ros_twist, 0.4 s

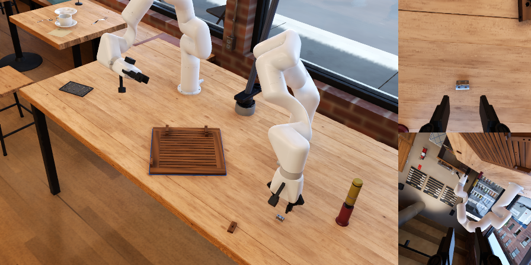R 441 -269 240, 0 100 -1, -87 0 -50, 31. L 479 525 87, -1 0 -100, 6 -100 0, 44. Camera 1456 942 1137, -61 -52 -60, -68 73 6

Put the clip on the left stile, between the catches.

right_twist: {linear: {x: 0.000, y: 0.000, z: 0.000}, angular: {x: 0.00, y: 0.00, z: 0.00}}
right_gripper: {position: 0.031}
left_twist: {linear: {x: -0.003, y: 0.005, z: -0.048}, angular: {x: -0.01, y: -0.01, z: 0.03}}
left_gripper: {position: 0.044}
